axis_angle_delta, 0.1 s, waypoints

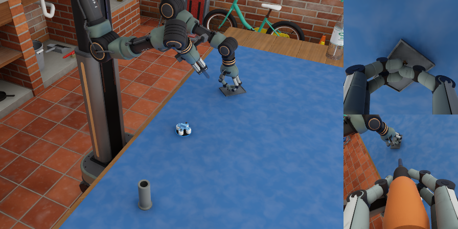R 476 -82 316, 3 66 -75, 86 -40 -31, 21, tips 0 -19 145, 12 20 146, -12 18 146. L 493 262 22, 12 12 -99, -99 11 -10, 0, tips 0 6 129, 12 -5 130, -12 -4 130. Base. Camera 959 -1062 924, -41 68 -61, 85 52 1

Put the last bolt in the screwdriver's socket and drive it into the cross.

right position: 0.0 0.0 0.1; rotation: 0.03 0.75 -0.66 0.7; gripper: 0.6; thumb: 0.0 2.3 -1.1; index: 0.0 -2.0 -0.8; middle: 0.0 -1.8 -0.7
left position: 0.0 -1.1 3.9; rotation: -0.27 0.02 0.96 0.4; gripper: 0.0; thumb: 0.0 -0.2 -0.2; index: 0.0 0.2 -0.1; middle: 0.0 0.1 -0.1
base: 0.0 0.0 0.0
